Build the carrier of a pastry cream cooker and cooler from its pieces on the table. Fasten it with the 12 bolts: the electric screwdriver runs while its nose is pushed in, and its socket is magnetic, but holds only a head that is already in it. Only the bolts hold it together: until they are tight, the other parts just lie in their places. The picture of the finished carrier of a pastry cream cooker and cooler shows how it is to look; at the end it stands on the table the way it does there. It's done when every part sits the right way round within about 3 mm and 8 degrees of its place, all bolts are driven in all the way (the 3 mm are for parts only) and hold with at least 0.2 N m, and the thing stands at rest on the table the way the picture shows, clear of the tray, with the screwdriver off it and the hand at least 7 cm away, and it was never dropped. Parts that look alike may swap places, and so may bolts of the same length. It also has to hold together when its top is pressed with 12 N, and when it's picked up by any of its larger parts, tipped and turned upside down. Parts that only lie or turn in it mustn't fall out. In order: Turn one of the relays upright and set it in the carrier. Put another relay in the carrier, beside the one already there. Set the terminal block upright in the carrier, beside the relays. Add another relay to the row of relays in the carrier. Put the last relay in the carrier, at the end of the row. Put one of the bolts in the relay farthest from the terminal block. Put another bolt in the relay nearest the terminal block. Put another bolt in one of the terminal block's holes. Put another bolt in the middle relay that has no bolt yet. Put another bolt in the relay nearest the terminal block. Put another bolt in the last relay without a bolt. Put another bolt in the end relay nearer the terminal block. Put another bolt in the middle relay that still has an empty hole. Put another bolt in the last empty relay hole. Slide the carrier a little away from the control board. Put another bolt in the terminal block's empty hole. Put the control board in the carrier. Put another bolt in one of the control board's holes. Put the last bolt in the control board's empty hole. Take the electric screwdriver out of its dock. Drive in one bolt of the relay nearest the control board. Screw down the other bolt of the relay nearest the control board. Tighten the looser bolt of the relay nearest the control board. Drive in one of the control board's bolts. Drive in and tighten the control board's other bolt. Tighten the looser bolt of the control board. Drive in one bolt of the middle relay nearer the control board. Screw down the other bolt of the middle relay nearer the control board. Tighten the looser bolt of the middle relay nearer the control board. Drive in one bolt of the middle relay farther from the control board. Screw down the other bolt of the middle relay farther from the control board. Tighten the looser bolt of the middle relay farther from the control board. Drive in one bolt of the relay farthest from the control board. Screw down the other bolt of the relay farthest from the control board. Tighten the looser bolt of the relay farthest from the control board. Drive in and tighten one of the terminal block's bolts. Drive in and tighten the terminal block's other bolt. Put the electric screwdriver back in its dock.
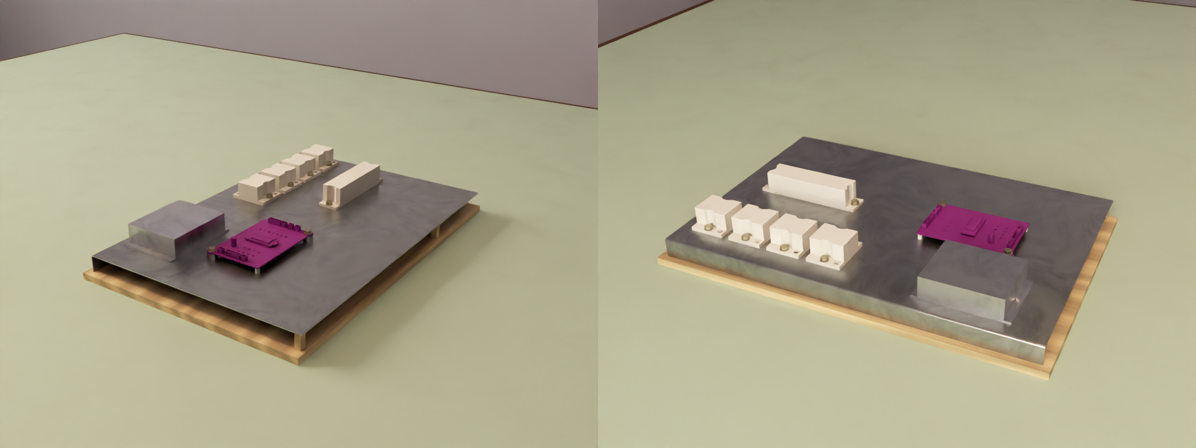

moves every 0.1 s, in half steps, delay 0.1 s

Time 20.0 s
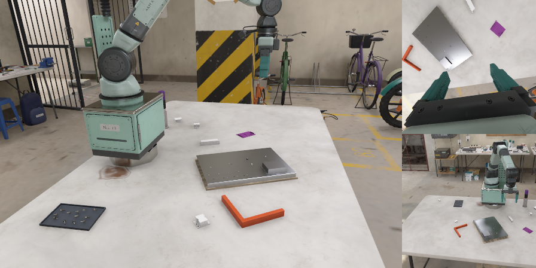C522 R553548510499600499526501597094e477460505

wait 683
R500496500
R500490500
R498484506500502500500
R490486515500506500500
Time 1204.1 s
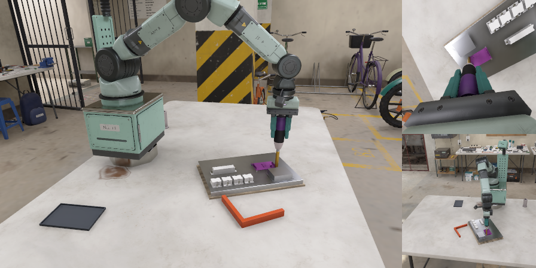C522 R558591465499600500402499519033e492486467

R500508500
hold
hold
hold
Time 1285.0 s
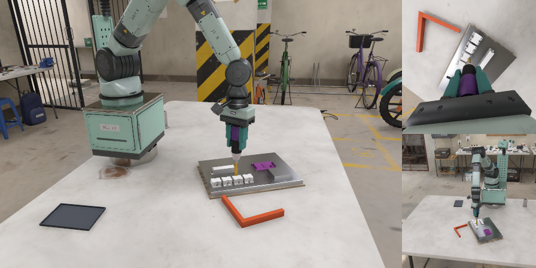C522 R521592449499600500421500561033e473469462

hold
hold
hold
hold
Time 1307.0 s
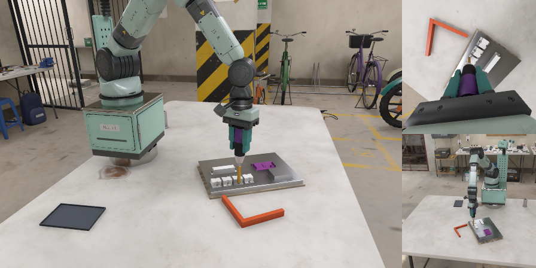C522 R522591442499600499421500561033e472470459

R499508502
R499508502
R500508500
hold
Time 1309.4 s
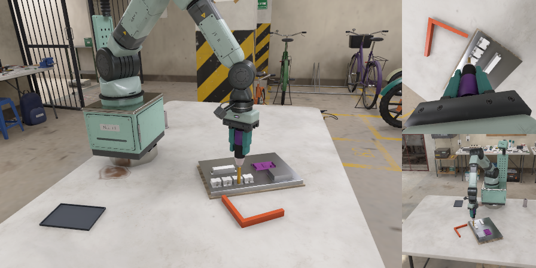C522 R522593442499600499421500561033e473471458

R499510502
hold
hold
hold
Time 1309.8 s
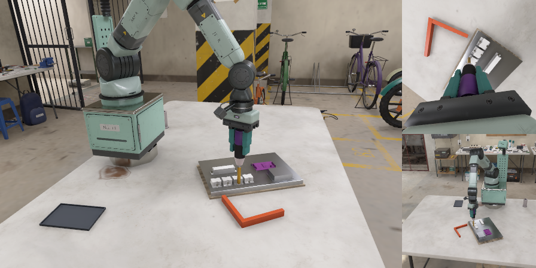C522 R522593442499600499421500561033e473471458

hold
hold
hold
hold
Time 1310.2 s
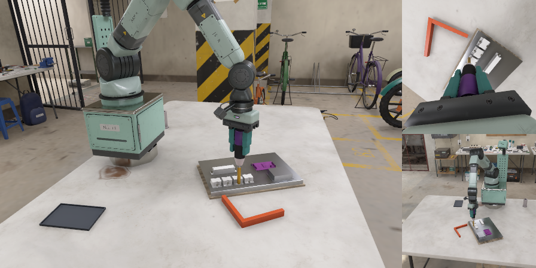C522 R522593442499600499421500561033e473472458

hold
hold
hold
hold
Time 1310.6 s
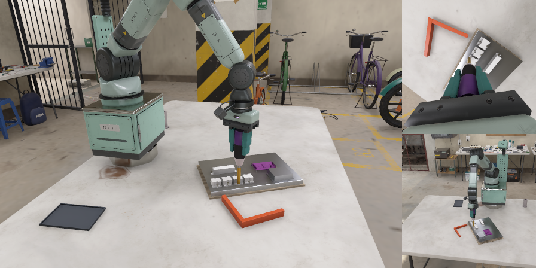C522 R522593442499600499421500561033e473472458

hold
hold
hold
hold
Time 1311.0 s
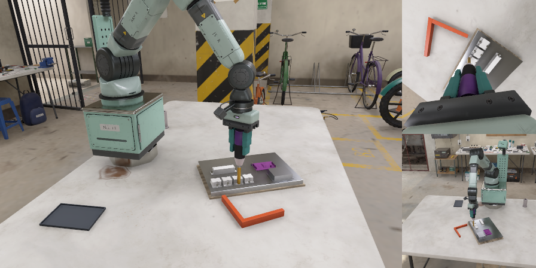C522 R522593442499600499421500561033e473472458

hold
hold
hold
hold
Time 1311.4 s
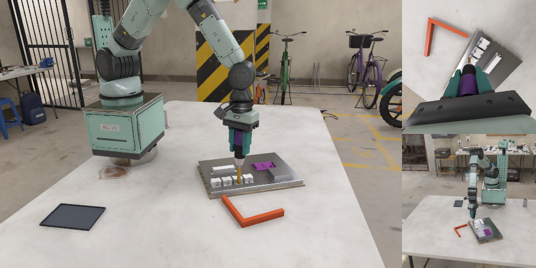C522 R522593442499600499421500561033e473472458

hold
hold
hold
hold
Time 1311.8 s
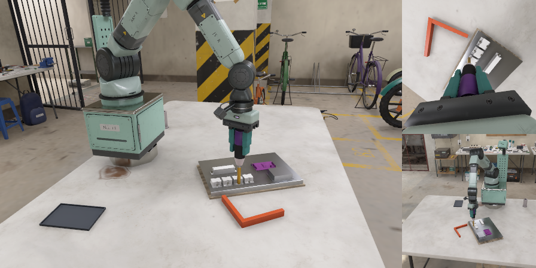C522 R522593442499600499421500561033e473472458

hold
hold
R499504502
R499498502
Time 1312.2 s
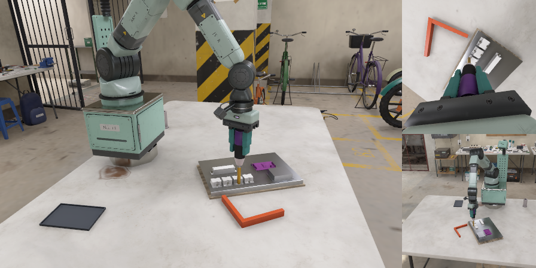C522 R522593442499600499421500561033e473472458

R500488500
R502480501
R502476501
R499476502
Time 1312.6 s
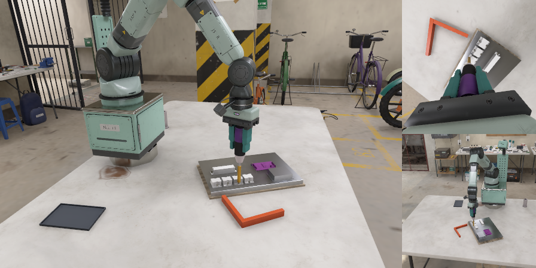C522 R522590442500600499421500561033e472470458

R499484502502496501500
R499492502500494500500
R500496506500490500500
R500496511500486500500
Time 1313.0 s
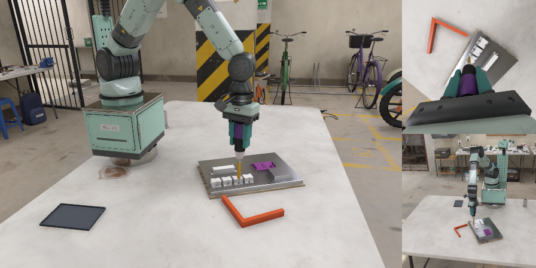C522 R522588442500600500419500558033e470468459

R499498514500478500500
R498498516500472500500
R498498521500468500500
R498498521500468500500
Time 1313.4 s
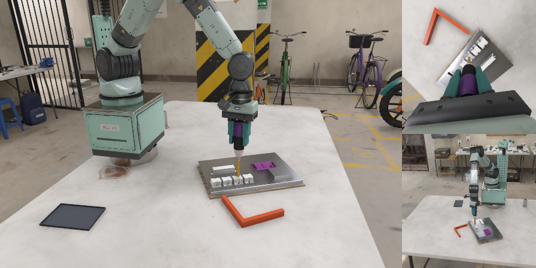C522 R522587446500600500410500543033e470468459

R498498521500470500500
R500498517500474500500
R499498513500478500500
R498498510500484500500
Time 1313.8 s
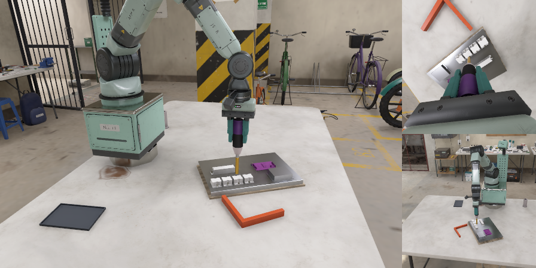C522 R522588450499600500403500524033e469467459

R499498508500490500500
R499500504500494500500
hold
R500498500
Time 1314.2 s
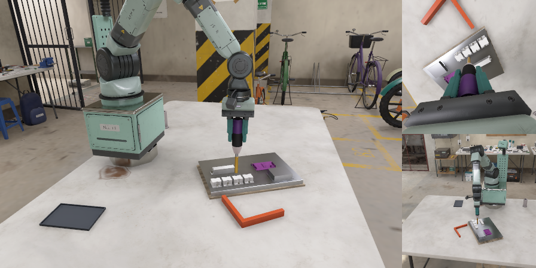C522 R521588451499600499401500516033e469467460

hold
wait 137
R500502496
R497504490
R497506492
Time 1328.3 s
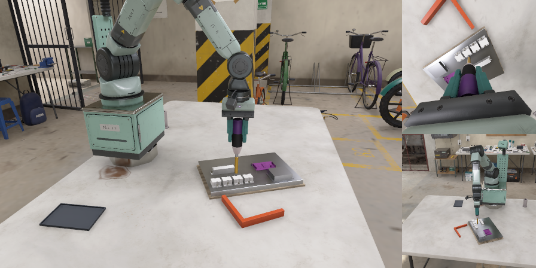C522 R521588450499600500401499516033e469467459

R499504497
R500504500
R500504500
R501504498
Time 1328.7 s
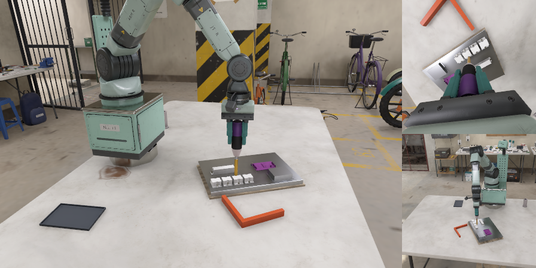C522 R521589450499600499401500516033e469468459

R499502497
R501504498
R500506500
R500506500
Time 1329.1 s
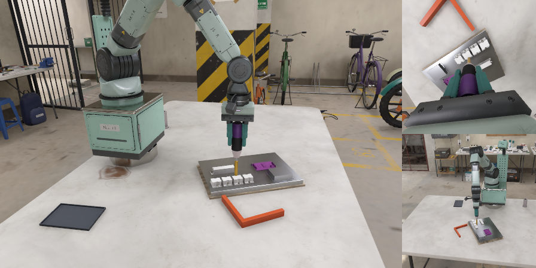C522 R521591449499600500401500516033e470469458

R500504500
R500504500
R500504500
R500504500
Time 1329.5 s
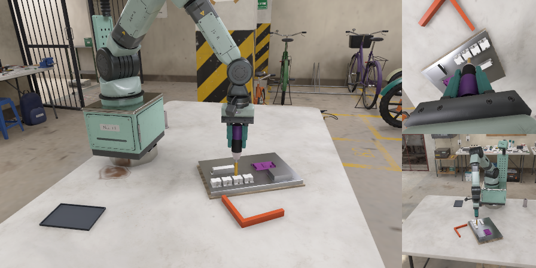C522 R521592449499600499401499516033e471470458

R500504500
R500506500
R500508500
hold
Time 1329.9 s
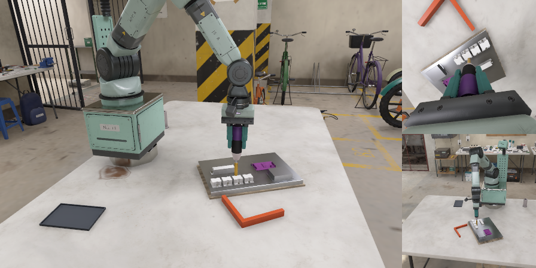C522 R521592449499600500401499516033e471470458

R500506500
R500508500
hold
hold
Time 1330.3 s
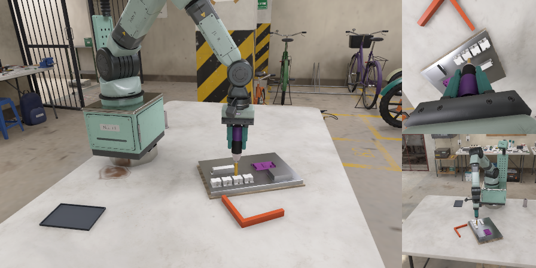C522 R521593449499600500401499516033e471470457

R500508500
hold
R500508500
R500508500
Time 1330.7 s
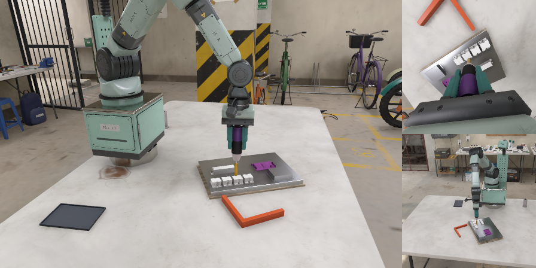C522 R521593449499600500401499516033e471471457

R500510500
hold
hold
hold
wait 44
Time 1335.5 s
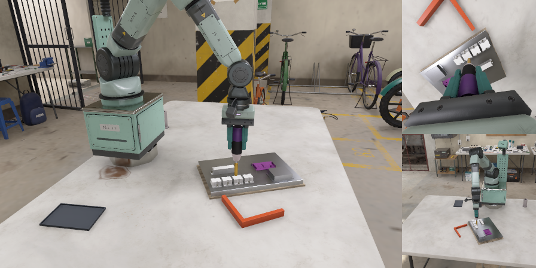C522 R521593449499600500401499516033e472471457

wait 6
R499504502
R499500502
R500490500
R500482500
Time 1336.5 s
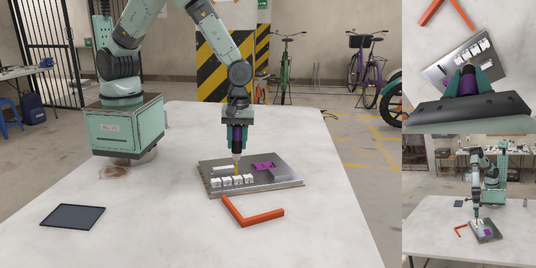C522 R521592449499600499401499516033e471470458

R500476500
R500474500
R496482500
R492492499500502500500
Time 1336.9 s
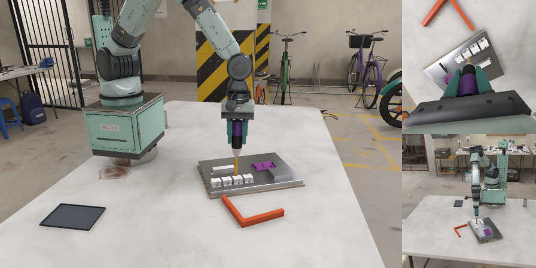C522 R521588449500600499401500516033e469468458

R485496500500506500500
R476498501500510500500
R472498500500512500500
R472498500500512500500
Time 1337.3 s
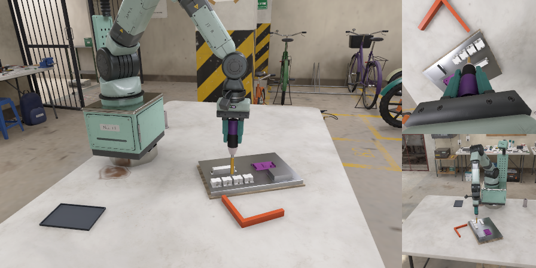C522 R517588449500600499402500522033e467466459

R478498500500508500500
R485498500499504502500
R492498499
R498498499500502500500
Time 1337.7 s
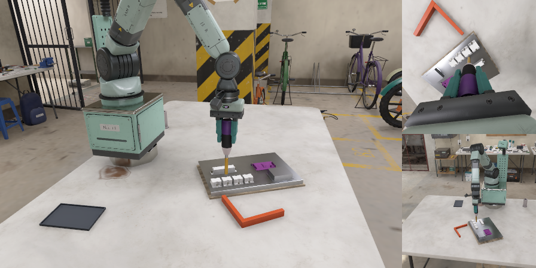C522 R513587449499600499404499527033e465464460

hold
hold
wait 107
R497502497
R495504491
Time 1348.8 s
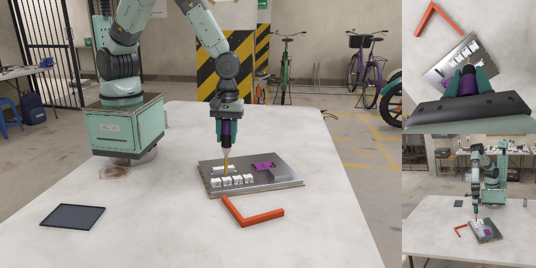C522 R513588449499600499404500527033e465464460

R497506492
R499504497
R500504500
R500506500
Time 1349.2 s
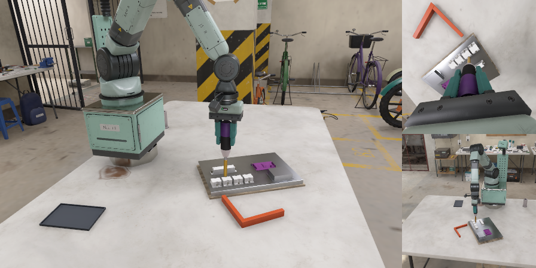C522 R512589448499600499404500527033e465465459

hold
R500502500
R500502500
R500504500
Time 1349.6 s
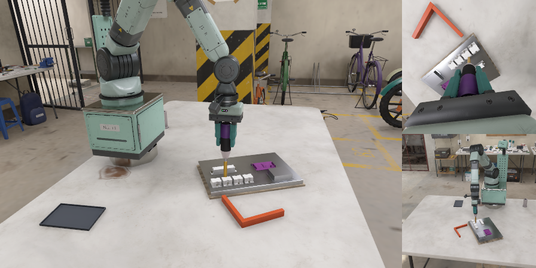C522 R512590448499600499404500527033e466465459

hold
R500502500
hold
R500502500
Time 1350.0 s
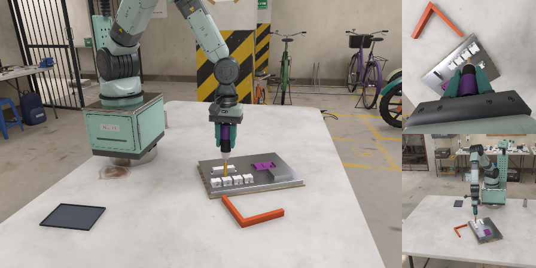C522 R512591448499600499404500527033e466466459

hold
R501500498
hold
hold
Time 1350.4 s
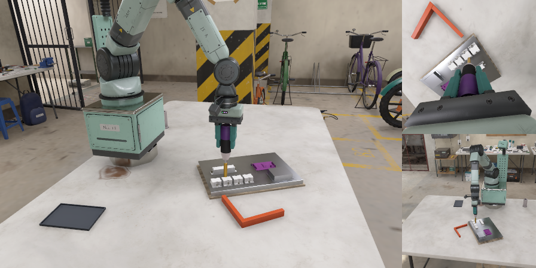C522 R512591448499600499404500527033e467466459

hold
hold
hold
hold
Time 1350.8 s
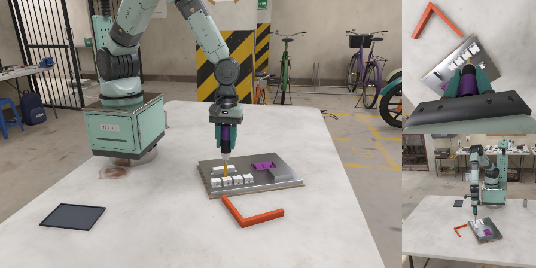C522 R512591448499600499404499527033e466466458

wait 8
R500502500
R500504500
R500506500
R500506500
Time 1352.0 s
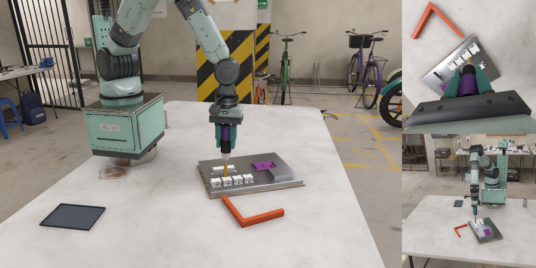C522 R512591448499600499404499527033e467466458

R500508500
hold
hold
R500508500
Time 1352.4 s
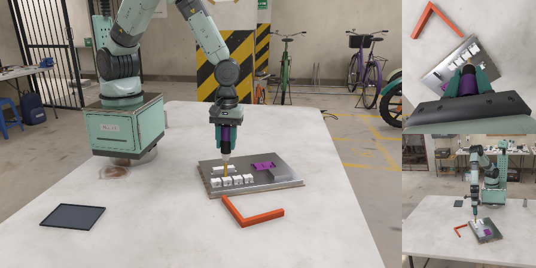C522 R512592448499600499404499527033e467466458

hold
hold
hold
hold
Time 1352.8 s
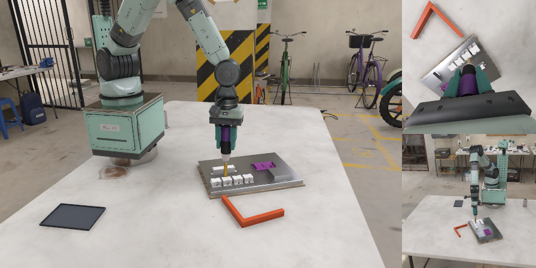C522 R512592447499600499404499527033e467467458

hold
hold
hold
hold
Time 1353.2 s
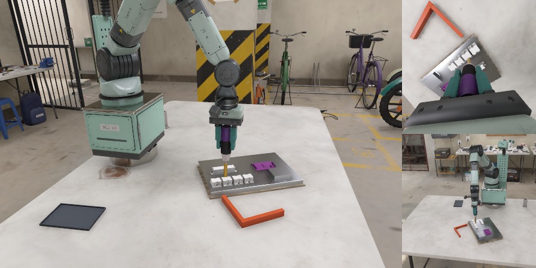C522 R512592447499600499404499527033e467467458

hold
hold
R500506500
hold
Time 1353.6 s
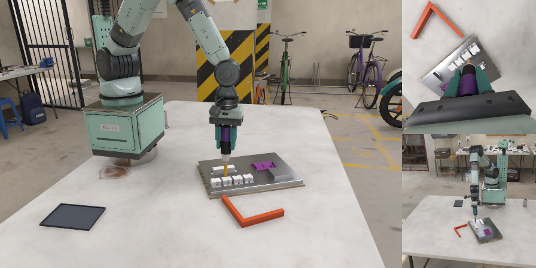C522 R512592447499600499404499527033e467467458

hold
hold
hold
hold
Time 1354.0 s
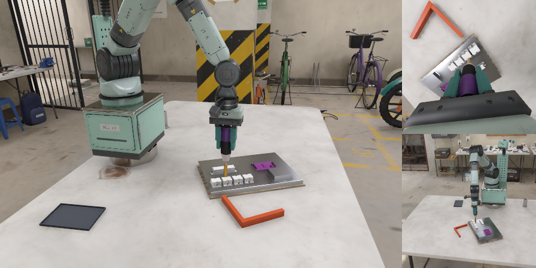C522 R512592447499600499404499527033e467467458

hold
Re499506491
hold
hold
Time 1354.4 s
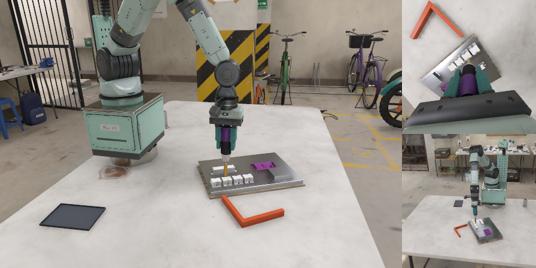C522 R512592448499600499404499527033e467467458

hold
hold
hold
hold
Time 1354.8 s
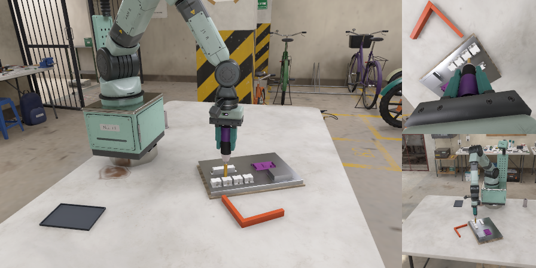C522 R512592447499600499404499527033e467467457

hold
hold
hold
hold
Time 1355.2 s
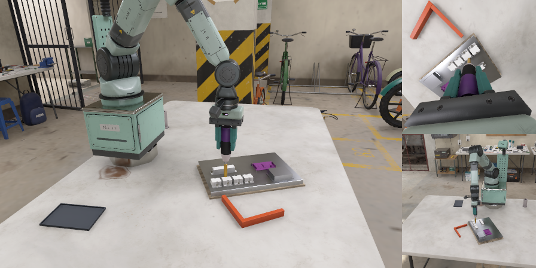C522 R512592447499600499404499527033e467467457

hold
hold
hold
hold
